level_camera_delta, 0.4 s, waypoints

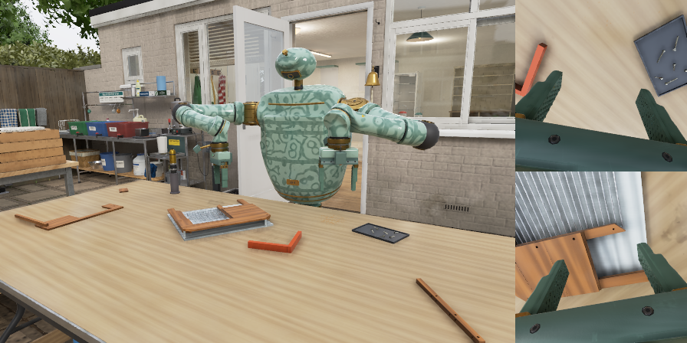R -147 297 1336, 0 100 -4, -40 4 91, 80. L 242 261 1078, -1 100 0, 100 1 -4, 86. Base. Camera 1182, 0 19 98, 100 2 0

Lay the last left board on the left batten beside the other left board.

R385463564504500501500 L500500500500500500500 B500499501
